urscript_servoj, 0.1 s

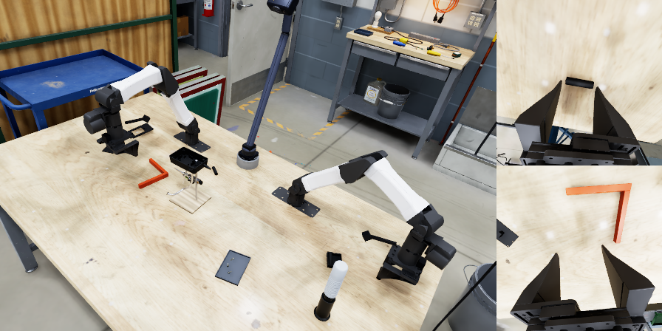R joints 0 27 72 83 89 -1, 398 -296 115, -4 1 -100, -2 100 1, 75. L joints -78 44 65 71 89 17, 162 698 29, 2 0 -100, -100 -8 -2, 59. Camera 1019 725 921, -65 -46 -60, -63 77 9
servoj([0.0062, 0.4764, 1.2637, 1.4446, 1.5567, -0.0146]) # right
rq_move(0) # right
servoj([-1.3581, 0.7601, 1.1432, 1.2381, 1.5545, 0.2897]) # left
rq_move(56) # left

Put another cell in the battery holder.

servoj([-1.3581, 0.7601, 1.1664, 1.2141, 1.5545, 0.2905]) # left
